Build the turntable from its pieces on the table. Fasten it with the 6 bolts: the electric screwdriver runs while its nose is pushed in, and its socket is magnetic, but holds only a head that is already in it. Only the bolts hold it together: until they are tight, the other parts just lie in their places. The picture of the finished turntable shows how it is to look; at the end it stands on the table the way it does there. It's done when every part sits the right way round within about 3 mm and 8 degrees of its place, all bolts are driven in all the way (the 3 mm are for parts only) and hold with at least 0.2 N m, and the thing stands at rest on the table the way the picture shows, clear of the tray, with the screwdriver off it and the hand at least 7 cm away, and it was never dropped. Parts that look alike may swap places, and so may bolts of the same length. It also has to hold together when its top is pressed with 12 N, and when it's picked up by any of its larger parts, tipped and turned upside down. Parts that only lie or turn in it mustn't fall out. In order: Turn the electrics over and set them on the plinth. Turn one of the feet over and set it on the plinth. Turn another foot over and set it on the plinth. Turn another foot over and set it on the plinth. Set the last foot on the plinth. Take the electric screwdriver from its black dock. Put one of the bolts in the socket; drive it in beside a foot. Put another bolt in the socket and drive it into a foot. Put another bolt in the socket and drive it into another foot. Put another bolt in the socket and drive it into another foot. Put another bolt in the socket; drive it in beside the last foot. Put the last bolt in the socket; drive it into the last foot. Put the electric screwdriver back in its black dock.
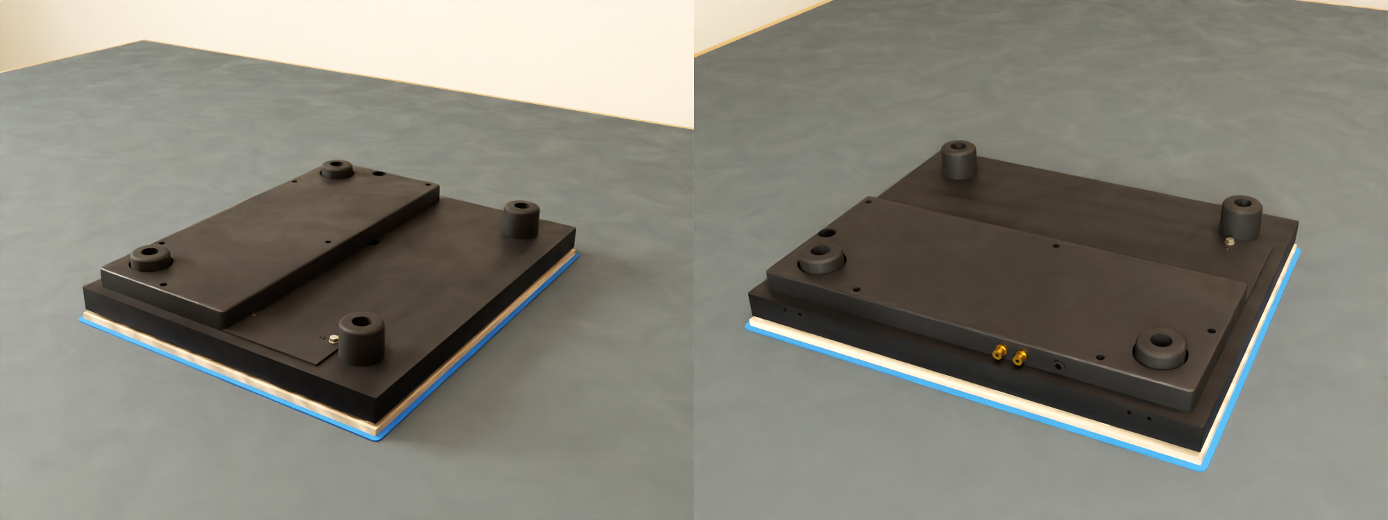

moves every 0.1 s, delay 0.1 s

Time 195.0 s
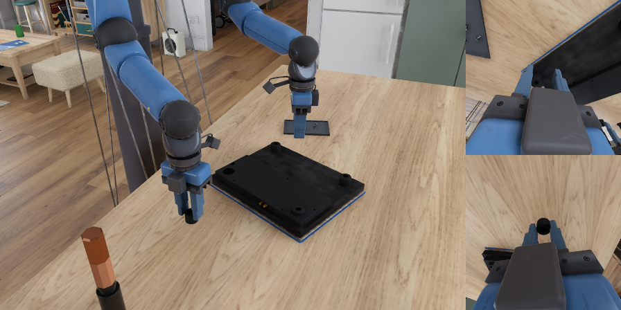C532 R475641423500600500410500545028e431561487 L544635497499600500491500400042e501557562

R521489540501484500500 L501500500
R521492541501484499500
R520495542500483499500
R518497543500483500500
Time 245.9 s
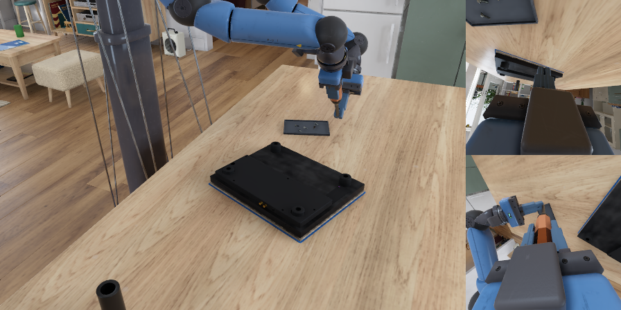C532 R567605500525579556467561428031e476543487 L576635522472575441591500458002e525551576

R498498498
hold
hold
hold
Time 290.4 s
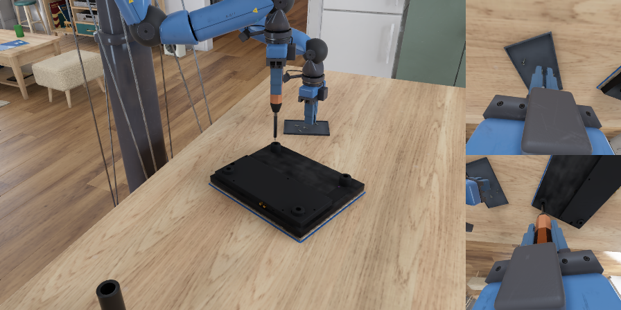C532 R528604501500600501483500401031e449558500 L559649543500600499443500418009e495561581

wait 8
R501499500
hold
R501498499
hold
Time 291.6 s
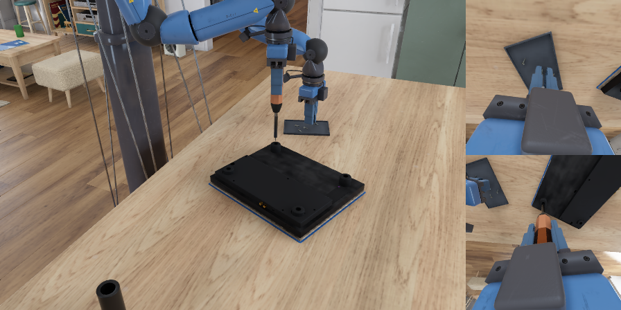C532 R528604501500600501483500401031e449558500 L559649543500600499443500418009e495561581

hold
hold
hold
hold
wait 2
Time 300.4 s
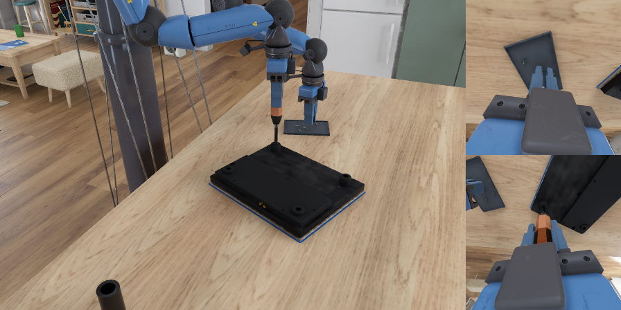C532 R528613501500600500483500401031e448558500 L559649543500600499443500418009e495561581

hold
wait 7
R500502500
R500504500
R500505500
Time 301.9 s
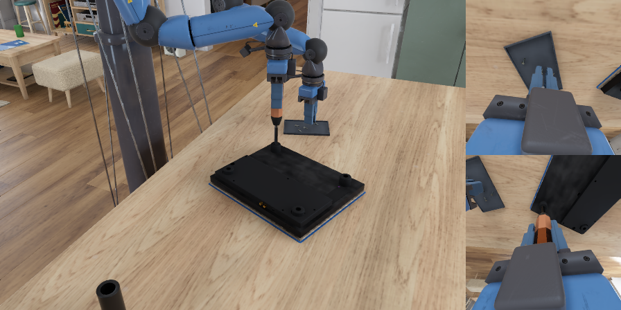C532 R528614501500600500483500401031e448558500 L559649543500600499443500418009e495561581

R500505500
hold
hold
R500505500
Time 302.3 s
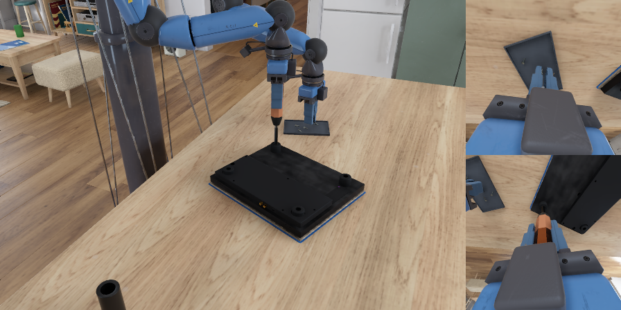C532 R528614501500600500483500401031e448558500 L559649543500600499443500418009e495561581

hold
R500506500
hold
hold
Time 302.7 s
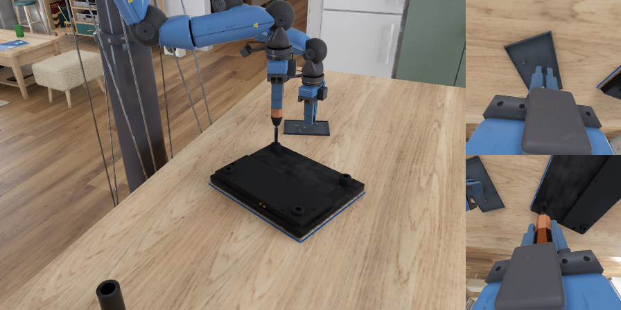C532 R528614501500600500483500401031e449558500 L559649543500600499443500418009e495561581

R500505499
hold
hold
hold
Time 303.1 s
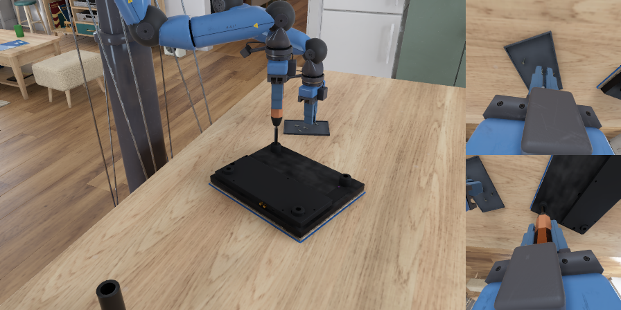C532 R528614501500600501483501401031e449558500 L559649543500600499443500418009e495561581

hold
hold
hold
hold
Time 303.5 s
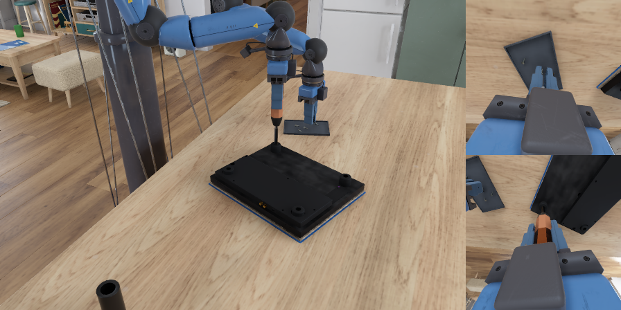C532 R528614501500600501483501401031e449558500 L559649543500600499443500418009e495561581

R500505500
hold
hold
R499505500
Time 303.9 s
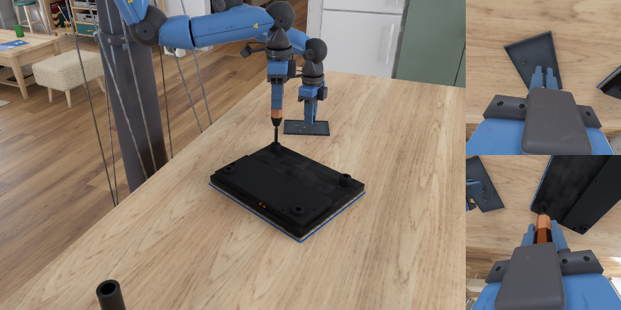C532 R528614501500600500483500401031e449558500 L559649543500600499443500418009e495561581

hold
R500506500
hold
R500505500
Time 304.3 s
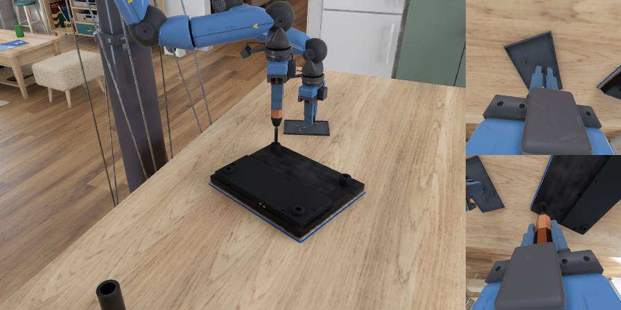C532 R528614501500600500483500401031e448558500 L559649543500600499443500418009e495561581

hold
hold
hold
R500505500
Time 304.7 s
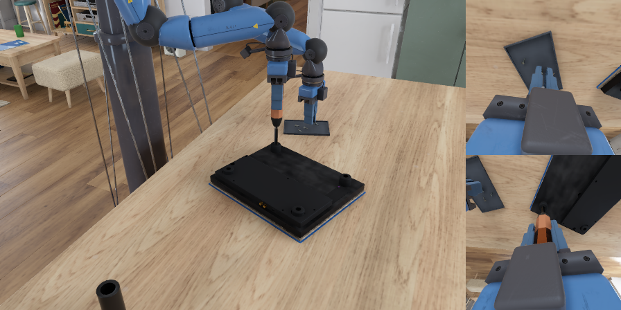C532 R528615501500600500483500401031e448558500 L559649543500600499443500418009e495561581

hold
hold
R500505499
hold
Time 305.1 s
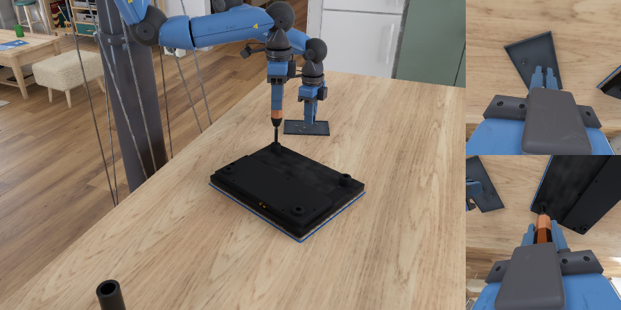C532 R528615501500600500483500401031e449558500 L559649543500600499443500418009e495561581

hold
R500506500
hold
hold
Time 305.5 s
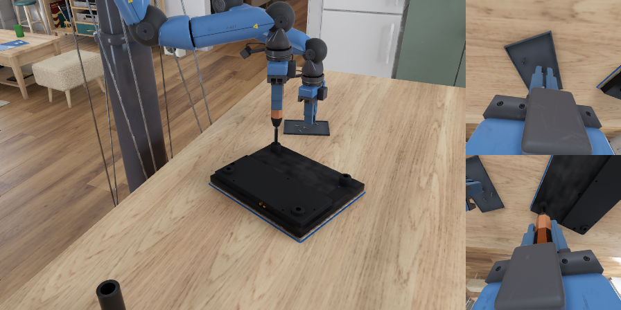C532 R528615501500600500483500401031e449558500 L559649543500600499443500418009e495561581

hold
hold
hold
hold
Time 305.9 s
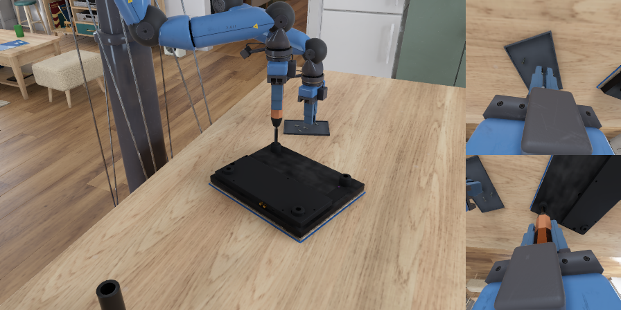C532 R528615501500600500483500401031e449558500 L559649543500600499443500418009e495561581

hold
hold
hold
hold
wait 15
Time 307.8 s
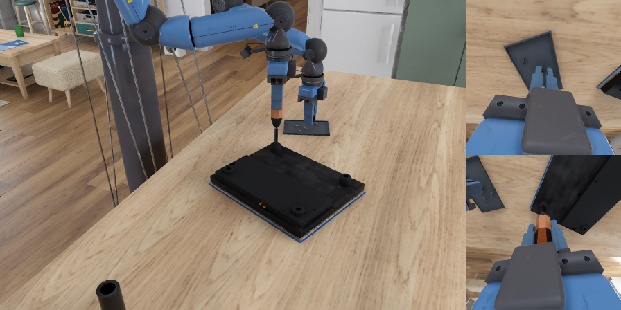C532 R528615501500600500483500401031e449558500 L559649543500600499443500418009e495561581

hold
hold
hold
hold
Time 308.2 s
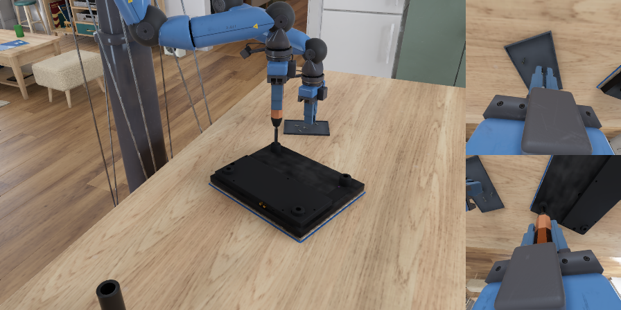C532 R528615501500600500483500401031e449558500 L559649543500600499443500418009e495561581

hold
hold
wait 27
R500503500 L500502500
R500499500 L500505500
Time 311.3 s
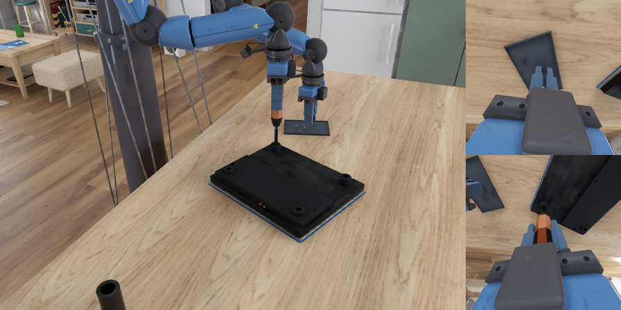C532 R528615501500600500483500401031e449558500 L559649543500600499443500418009e495561581

R500492500 L500508501
R499487500 L500510501
R499481500 L500509500
R499477500 L499508500
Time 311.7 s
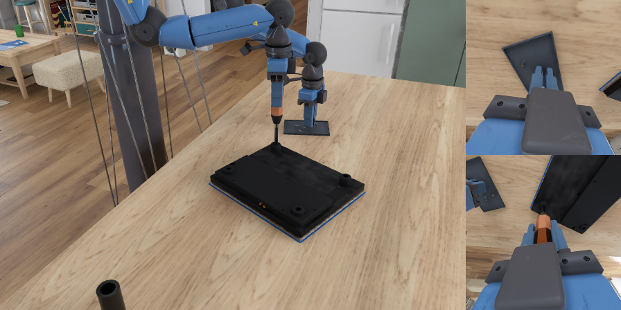C532 R528612501500600500483501401031e448558500 L559653543500600499443500418009e496561581

R500477500 L499507500
R501480499 L499506500
R501487499 L500505500
R500495500 L500503500
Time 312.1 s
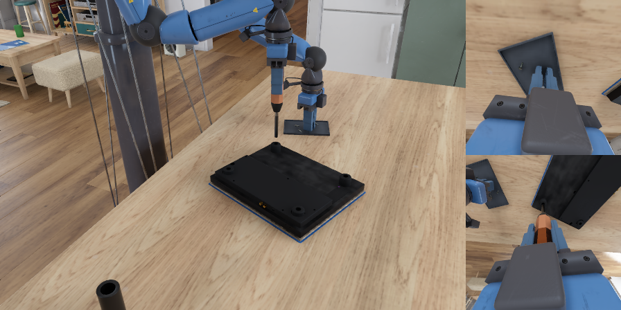C532 R528603501501600500483501401031e449558500 L559656543500600499443500418009e497561580

L500503501
L500503501500500500491
hold
hold
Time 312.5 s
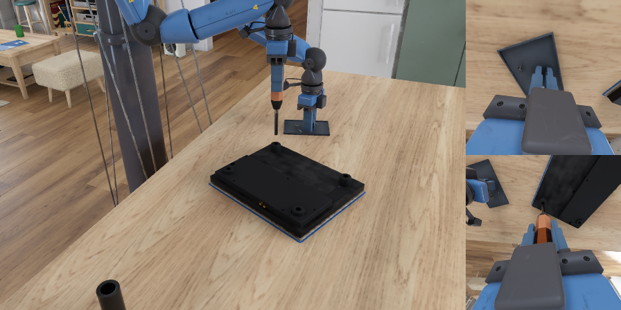C532 R528601501501600500483501401031e449558500 L559656543500600499443500418009e498561580

L500503500
hold
hold
hold
hold
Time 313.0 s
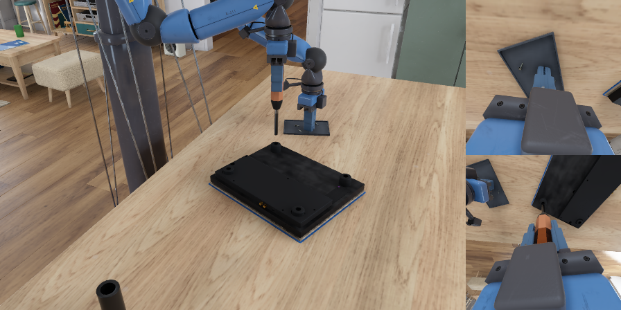C532 R528602501500600500483500401031e449558500 L559656543500600500443500418002e498561580

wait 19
R501499500 L500502500
R504497500502500500500 L500500500
R509495500505501499500 L500497500
R516493497509502498500 L502491498499497501500
R521493495512504497500 L505486497498493502500
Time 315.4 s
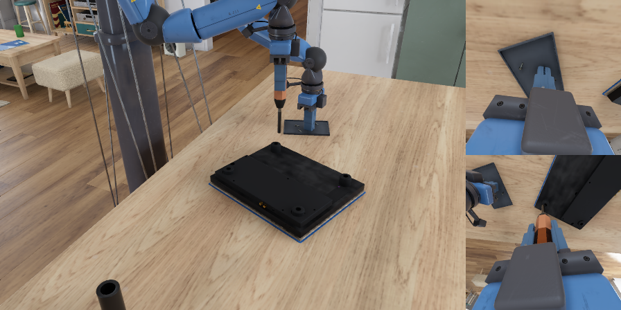C532 R531600501501600506482506402031e451557499 L559655543500600499443499418002e497561580

R529492493516506495500 L510485495496487504500
R536492492519507493500 L515485492495480507500
R542495491520508493500 L518486489494473510500
R544499492520509493500 L519489488492467513500
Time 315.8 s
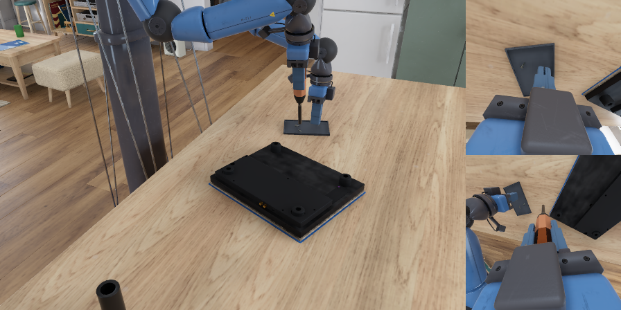C532 R545598497511595531475532409031e459554494 L564649540493599492465490407002e501560579

R541502495518509494500 L518493488491464515500
R535503499515509495500 L515495489492463515500
R526503504511507496500 L511496489493462517500
R518502506508504497500 L508496489493462518500
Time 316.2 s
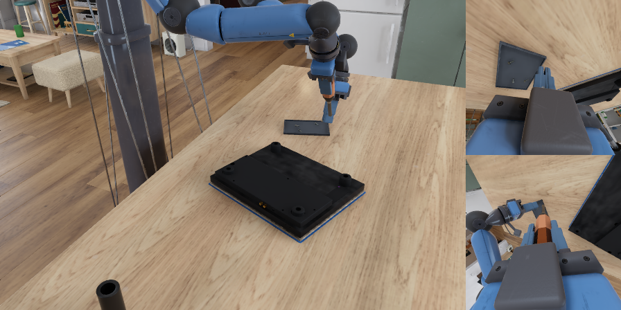C532 R562599495524583551467556424031e469547487 L572646534479594473523478405002e514556576

R511502505504502498500 L507493488493464519500
R505501502502501499500 L506490485494466520500
R501500501 L506487482495470519500
L505485481496474517500
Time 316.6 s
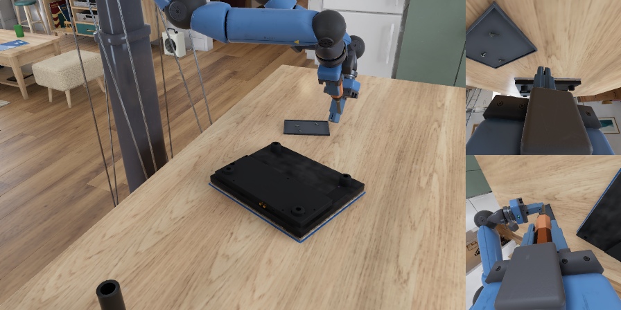C532 R566601497527579555467561428031e473544486 L575642528473583451574486434002e525551576

L504484483496481514500
L503486487497487510500
L502489491499493505500
L500493495499498502500
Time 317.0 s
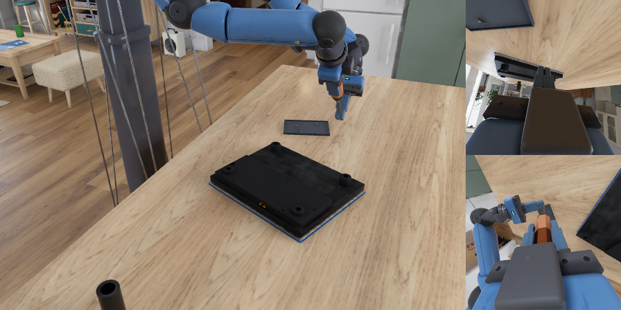C532 R566601497527579555467561428031e474544486 L577636522472575440590499457002e528549575

L499497498
L499499499
hold
hold
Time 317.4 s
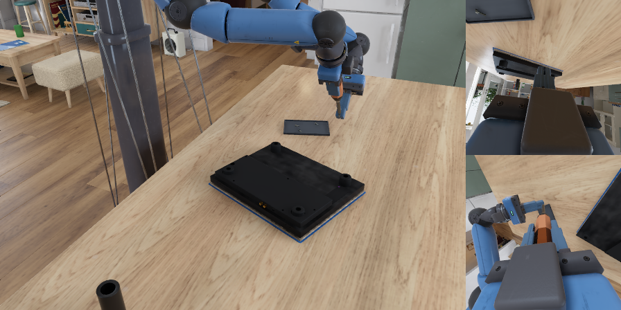C532 R566601497527579555467561428031e474544486 L577635521472574440590500457002e527550575

hold
hold
hold
hold
hold
hold
hold
L500499500500499500500
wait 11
R500501501
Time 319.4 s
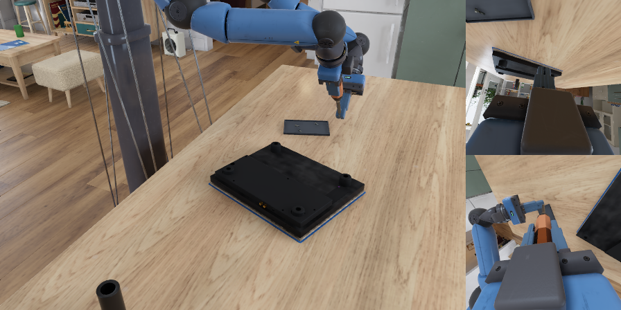C532 R566601497527579555467561428031e474544486 L577635521472574439591500458002e527550575

R500504503
R501505504 L499499501
R501504503
R501503503
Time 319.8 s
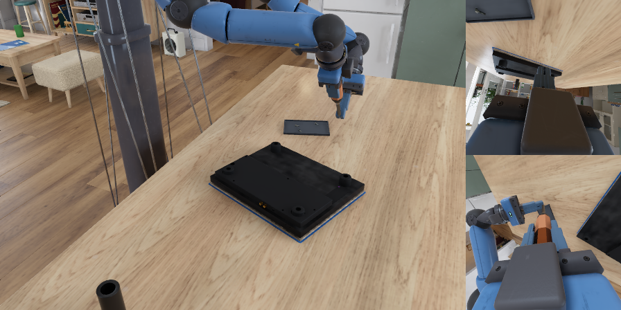C532 R567603498527579555467561428031e474544486 L577635521472574439591500458002e527550575

R501504503
R499498500 L500499500500500500500
hold
L499498500
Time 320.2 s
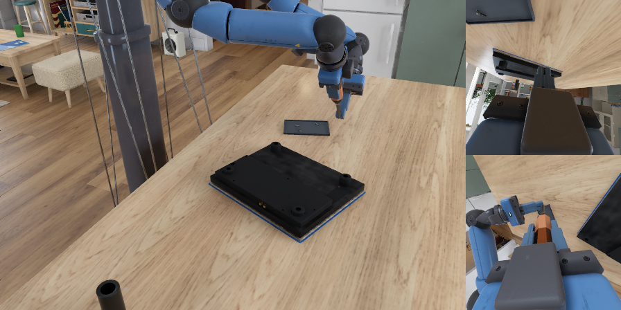C532 R567603498527579555467561428031e475544486 L577635521472575440591500458002e527550575

hold
R500499500
hold
R501500501
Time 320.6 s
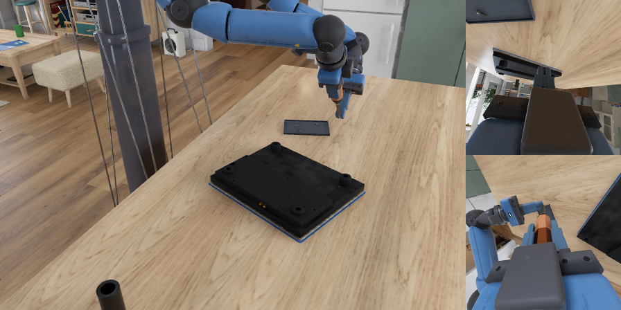C532 R567603499527579555467561428031e474544486 L577635521472575440591500458002e526550576

R501501503
R502503505
R502504506
R501503505
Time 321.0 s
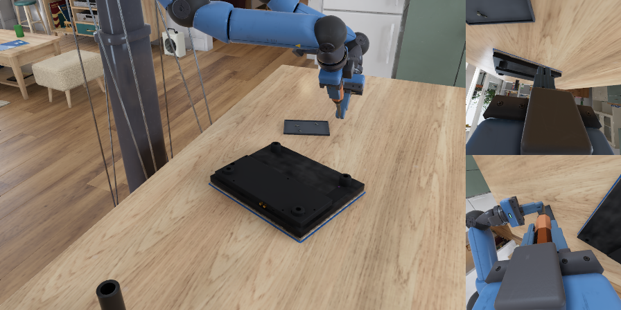C532 R567604499527579555467561428031e475543486 L577635521472575440591500458002e526550576

hold
hold
hold
R498501501 L499498498
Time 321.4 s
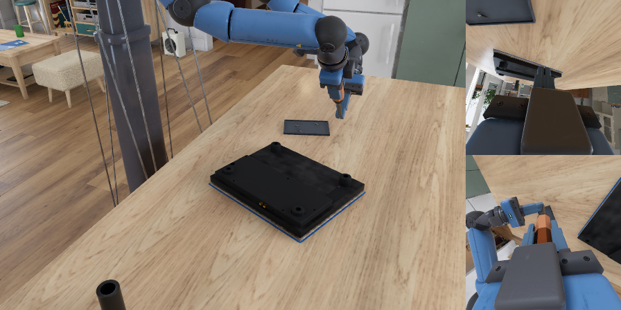C532 R568604500527579555467561428031e475543486 L577635522472575440591500458001e526550576

R497499499
R498499499 L500497498
hold
L500497499
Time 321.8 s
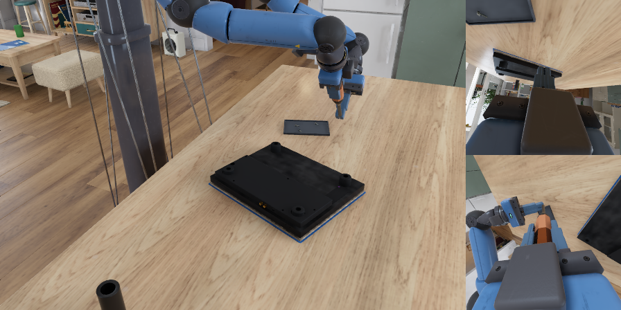C532 R567604499527579555467561429031e475544486 L577635521472575440591500458002e527550575

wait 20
R499500501
R498498500
R498496499
R498494497
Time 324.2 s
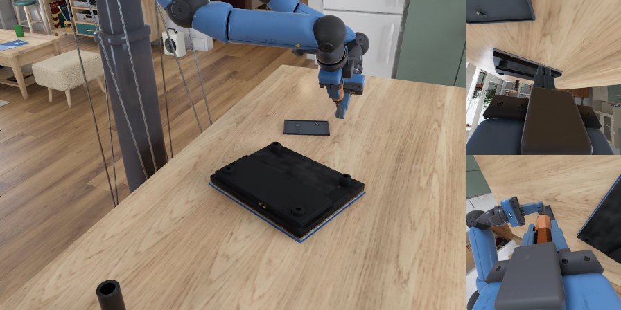C532 R567603499527579555467561428031e475544486 L577635521472575440591500458002e526550575

R498493496
R498495496
R498496498
hold
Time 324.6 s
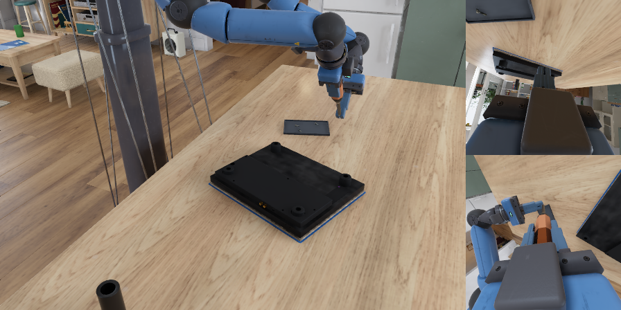C532 R566602497527579555467561428031e474544486 L577635521472575440591500458002e527550575

L499501500
R500499500
hold
hold
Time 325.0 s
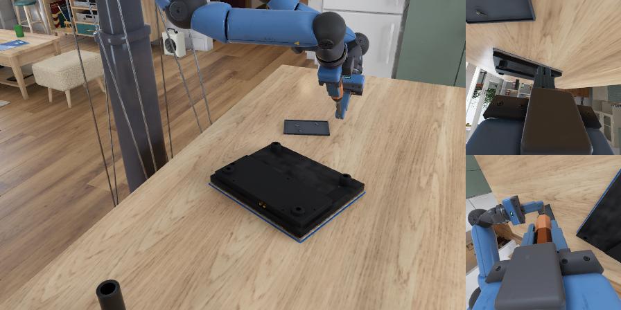C532 R566601497527579555467561428031e474544486 L577635521472575440591500458002e527550575

L500499500
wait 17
R499499501
R500502502
R500504504
R500503505 L500499501
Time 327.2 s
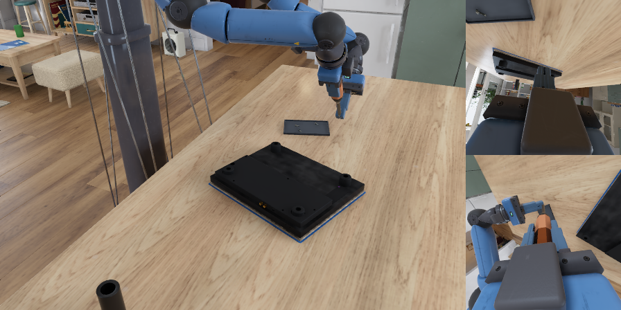C532 R566602497527579555467561428031e474544486 L577635521472575440591500458002e527550575

R500503504
R500504504
R500504504
R500505505 L499498499
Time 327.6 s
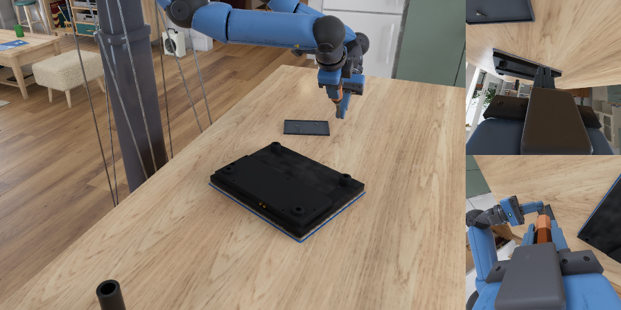C532 R567604499527579555467561428031e474544486 L577635521472575440591500458002e527550575

R499497499 L500498500500500500500
hold
hold
hold
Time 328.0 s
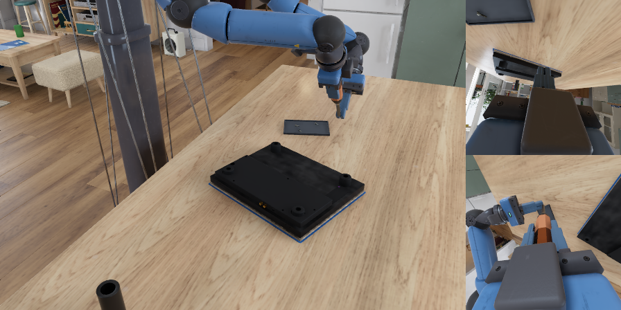C532 R567604499527579555467561428031e474544486 L578635521472575440591500458002e527550575

hold
R500500501
R501501503
R501503504
R501504504
